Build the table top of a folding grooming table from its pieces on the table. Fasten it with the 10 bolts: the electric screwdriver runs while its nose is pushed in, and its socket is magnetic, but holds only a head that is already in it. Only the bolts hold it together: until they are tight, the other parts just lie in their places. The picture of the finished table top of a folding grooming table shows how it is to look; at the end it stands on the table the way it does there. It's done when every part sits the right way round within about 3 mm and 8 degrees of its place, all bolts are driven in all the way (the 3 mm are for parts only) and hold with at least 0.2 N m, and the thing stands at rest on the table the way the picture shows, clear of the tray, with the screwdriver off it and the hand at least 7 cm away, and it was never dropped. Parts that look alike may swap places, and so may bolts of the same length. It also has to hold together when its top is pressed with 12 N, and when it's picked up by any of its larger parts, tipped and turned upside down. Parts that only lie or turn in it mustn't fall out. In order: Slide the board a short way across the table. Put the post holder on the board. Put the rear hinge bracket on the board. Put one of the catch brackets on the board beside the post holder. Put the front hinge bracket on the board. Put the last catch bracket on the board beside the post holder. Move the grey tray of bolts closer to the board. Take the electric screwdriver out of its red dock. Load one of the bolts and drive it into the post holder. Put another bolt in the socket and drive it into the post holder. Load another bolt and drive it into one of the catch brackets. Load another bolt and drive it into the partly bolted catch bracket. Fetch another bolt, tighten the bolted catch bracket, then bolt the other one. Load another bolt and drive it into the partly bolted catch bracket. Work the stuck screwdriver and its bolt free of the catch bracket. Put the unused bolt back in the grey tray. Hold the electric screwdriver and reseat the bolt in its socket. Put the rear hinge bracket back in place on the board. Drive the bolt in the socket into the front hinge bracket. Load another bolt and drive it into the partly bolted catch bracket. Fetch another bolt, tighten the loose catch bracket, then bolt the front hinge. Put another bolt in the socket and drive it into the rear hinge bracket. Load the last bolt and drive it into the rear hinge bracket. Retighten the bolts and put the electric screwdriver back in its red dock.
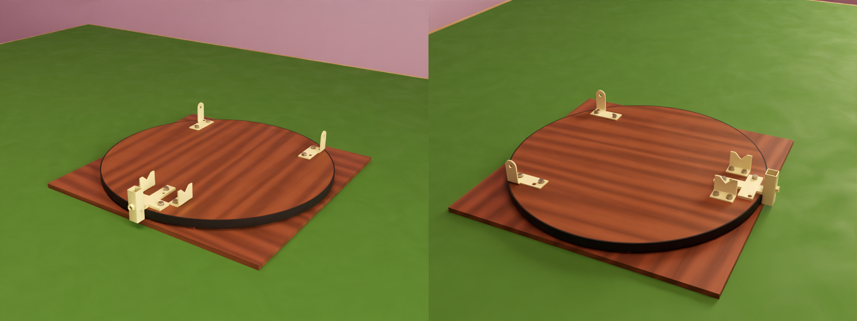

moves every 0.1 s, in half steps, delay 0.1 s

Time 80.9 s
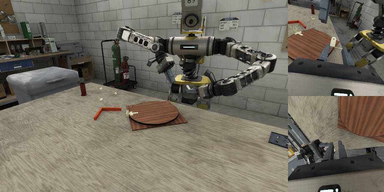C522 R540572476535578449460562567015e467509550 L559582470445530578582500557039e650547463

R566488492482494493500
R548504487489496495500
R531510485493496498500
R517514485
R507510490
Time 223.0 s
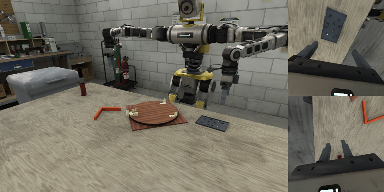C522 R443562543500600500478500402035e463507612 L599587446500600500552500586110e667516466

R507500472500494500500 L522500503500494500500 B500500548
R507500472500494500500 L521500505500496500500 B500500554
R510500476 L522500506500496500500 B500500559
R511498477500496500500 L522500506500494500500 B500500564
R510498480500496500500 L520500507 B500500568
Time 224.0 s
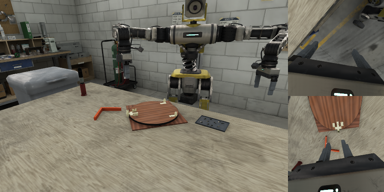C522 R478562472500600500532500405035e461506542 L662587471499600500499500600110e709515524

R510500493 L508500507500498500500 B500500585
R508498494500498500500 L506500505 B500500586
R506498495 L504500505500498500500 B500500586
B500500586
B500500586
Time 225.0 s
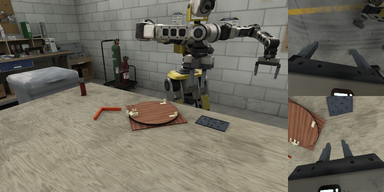C522 R559562426500600500583500445035e503505472 L706587538500600499439501579110e710515608

R487500502500502500500 L497500490500502500500 B500500572
R486500501500504500500 L499500488500502500500 B500500569
R484500502 L498500487500504500500 B500500564
R483500500500504500500 L498500484500504500500 B500500559
R479500498500504500500 L499500481500504500500 B500500554
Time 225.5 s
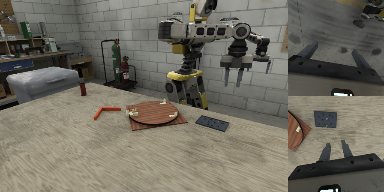C522 R594562424500600500594500466035e529506455 L710587567500600499422500562110e698515637

R476500498500504500500 L500500480500504500500 B500500549
R476500498500504500500 L502500479500506500500 B500500543
R475500496499506498500 L502500479500506500500 B500500537
R474500494499506498500 L501500477500504500500 B500500531
R471500494500506500500 L502500476500504500500 B500500525
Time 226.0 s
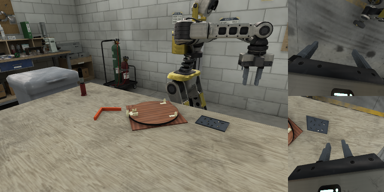C522 R613562427500600500598500479035e544506447 L709587584500600499414500552110e688516651

R471500494501506502500 L504500475500506500500 B500500518
R471500494500506500500 L504500475500506500500 B500500511
R471500494500506500500 L503500473500506500500 B500500505
R471500494500506500500e475496506 L502500476500506500500
R476500495 L503500480500506500500
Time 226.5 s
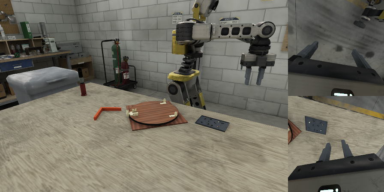C522 R614562427500600500598500479035e544507446 L709587584500600499414500551110e688517652

R486500498500502500500 L502498486
R492500499
R497500500 L500500497
hold
hold
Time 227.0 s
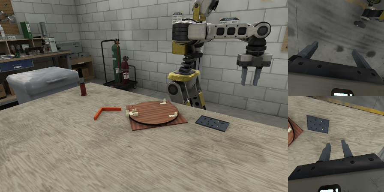C522 R611562426500600500597500477035e541507447 L709587581500600499415500553110e690517649

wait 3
B497500501
R506500501 L501500504 B487500506
R514498505500498500500 L498500514500498500500 B471500514
R521496509500494500500 L495498524500494500500 B456499521
R524496510499494498500 L493498528499494498500 B448499525
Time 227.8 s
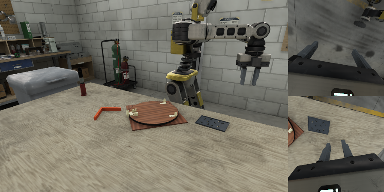C522 R611563430500600500598500480035e541507449 L705587588500600500414500551110e683517656

R522500506499496498500 L495498521499496498500 B448499525
L499500508500498500500 B456499521
R498502497 L504500495 B469499515
R483502490500504500500 L506500481501504502500 B486500507
R473502487500506500500 L507502472500506500500 B498500498
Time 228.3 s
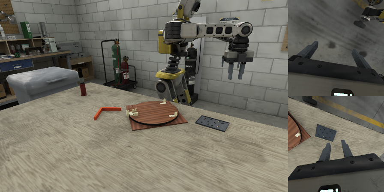C522 R606562449500600499600499491035e535506460 L682587616500600499409501540110e654517681

R471502487501506502500 L509502469500508500500 B503500490
R467500489501506502500 L506500468500508500500 B502500484
R465498493500506500500 L503498470500506500500 B500500477
R466500495500508500500 L503500473500506500500 B499500471
R468500494500508500500 L503500473500506500500 B499500464
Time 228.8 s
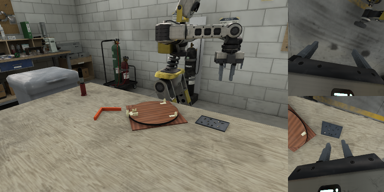C522 R592562445500600500598500481035e522508463 L685587603500600499413500550110e663518671

R470500492500506500500 L501500474500506500500 B500500458
R469500495500506500500 L501500474500506500500 B500500452
R472500498500506500500 L500500476500506500500 B500500447
R473500500500504500500 L498500477500506500500 B499500441
R473500500500504500500 L499500478500504500500 B500500436
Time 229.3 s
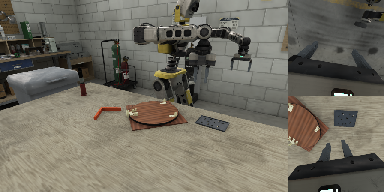C522 R560562442500600499592500460035e495509474 L685587576500600499426500568110e678518647

R474500502500506500500 L497500480500504500500 B500500432
R478500504 L496500481500504500500 B500500428
R481500504500504500500 L494500482500504500500 B500500424
R481500504500504500500 L494498485499504498500 B500500421
R484502505 L495500486499504498500 B500500418
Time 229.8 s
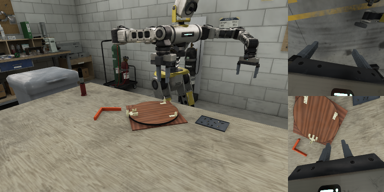C522 R516562449500600499575499434035e464511499 L676587540499600500449500586110e690519610

R488500507500502500500 L496500491500504500500 B500500417
R489500505 L495500494 B500500415
R494500505500502500500 L496500495 B500500414
R495500504 L496500495 B500500414
B500500415
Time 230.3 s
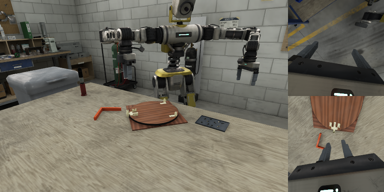C522 R473562472500600499550499413035e440512537 L654587505499600500481500598110e690519566

R500500500 B500500415
R502500499 L501500502 B500500416
R503500498 L502500503 B500500419
R505500494 L506500505 B500500421
R506500491501498502500 L509500506500498500500 B500500424
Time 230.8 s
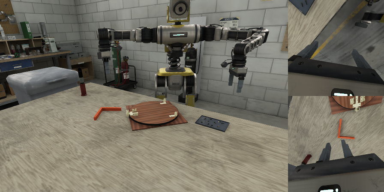C522 R441562505500600499520499402035e430512577 L623587480499600500512500599110e677519527

R507500490 L510500503 B500500428
R508500487500496500500 L511500505500498500500 B500500432
R508500484 L514500505500496500500 B500500436
R507500482500496500500 L515500507 B500500441
R507500480500496500500 L516500505500496500500 B500500446
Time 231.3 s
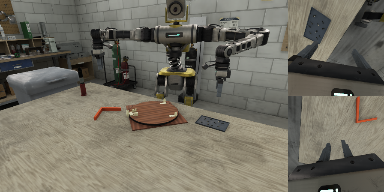C522 R425562536499600500496500400035e432511608 L596587468500600500536500593110e659519501

R506500478500496500500 L521500505500496500500 B500500451
R508500477500496500500 L522500503500494500500 B500500457
R508498474500494500500 L522500506498494501500 B500500464
R509500471500494500500 L524500505500494500500 B500500471
R508500470500494500500 L525500504500494500500 B500500477
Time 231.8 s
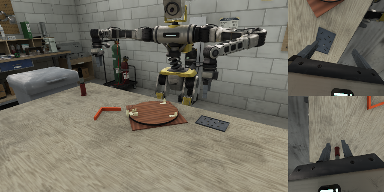C522 R420562555499600500483500402035e436510625 L580587465499600500548500588110e648519488

R508500470500494500500 L527500503500494500500 B500500484
R508500470500494500500 L528500504500494500500 B500500491
R508500470500494500500e494488472 L528500504500494500500
R507500472500494500500 L522500503500494500500
R505498479500496500500 L517502503500496500500
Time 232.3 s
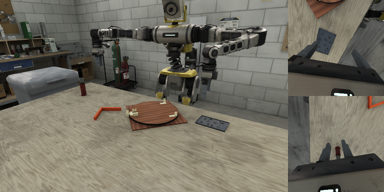C522 R420562554500600500483500401035e436508624 L581587465499600500548500588110e648518488

R502500489 L510502503
R501500494500498500500 L506500501
hold
hold
hold
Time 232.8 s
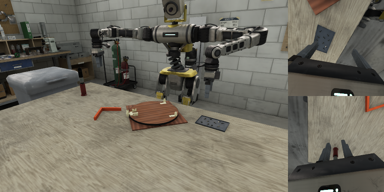C522 R421562551500600500486500401035e436507621 L584587465499600500546500589110e650517490

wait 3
R500500500500498500504
R496500501500492500500
R490500503500482500500
R484498505500466500500
R479496508500452500506
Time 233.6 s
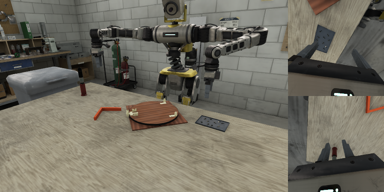C522 R420562551500600500492500400039e436507621 L584587465499600500546500589110e650517490

R473494510500444500500
R470494510500440500504
R467494509500438500500
R467496509500436500505
R470496510500436500500
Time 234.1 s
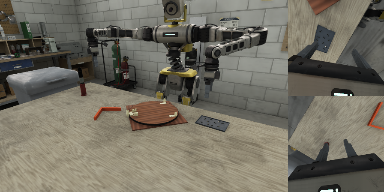C522 R413561553500600500542500409049e436508622 L584587465499600500546500589110e650517490

R470496510500436500504
R470496510501436502500
R469496508500438503505e500492497
R469496508498438501500
R470494510500436500505
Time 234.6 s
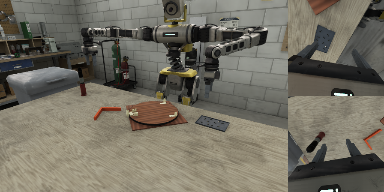C522 R404560556499600500585501448063e435507621 L584587465499600500546500589110e650517490

R471496511500436500500
R469496512500436500503
R469498512500438500500
R469498512500438500500
R470496510500436500500
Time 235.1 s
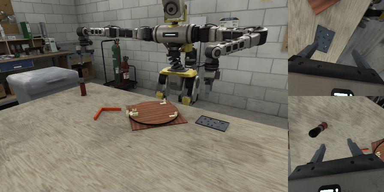C522 R396559559500600500600500504071e435507620 L584587465499600500546500589110e650517490

R470494510501436502500
R470494510501436502500
R468496511500436500504
R468496511500436500500
R470496510500438500497
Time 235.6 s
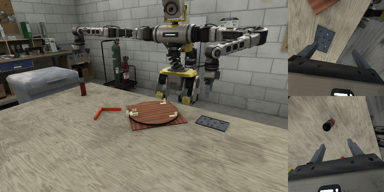C522 R388557562500600500581500559075e435507616 L584587465499600500546500589110e650517490

R473496507500442500500
R476496508500450500500
R482496506500462500500
R488498504500476500500
hold
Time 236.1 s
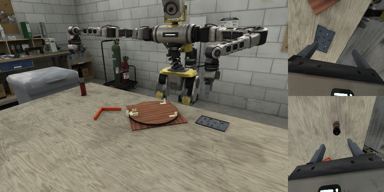C522 R381556564500600500544500590072e435507612 L584587465499600500546500589110e650517490

R498500501
hold
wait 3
R500500500500498500500
hold
hold
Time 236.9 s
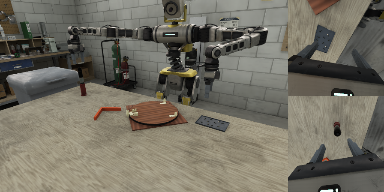C522 R380556564500600500540500592072e434507611 L584587465499600500546500589110e650517490

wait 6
R497506502
R493516508
R489530513
R489544518e499508508
R487554517 Le500500500
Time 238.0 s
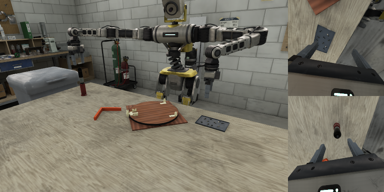C522 R379560566500600500539500592072e434508612 L584587465499600500546500589110e650517490

R489560513e500518503
R495562506 Le501508502
R500558503e501514502
R502554503 Le501508502
R500538500498500501494
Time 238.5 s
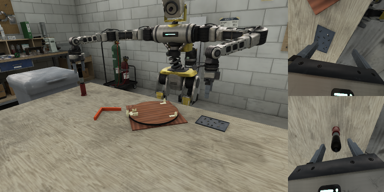C522 R377575569500600500539500592072e434514612 L584587465500600500546500589110e650517490

R500528500
R500514500
hold
hold
R500500500500500500477
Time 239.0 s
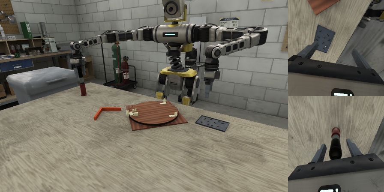C522 R377582569500600499539501592066e434516612 L584587465499600500546500589110e650517490

hold
hold
hold
R500500500500500500470
hold
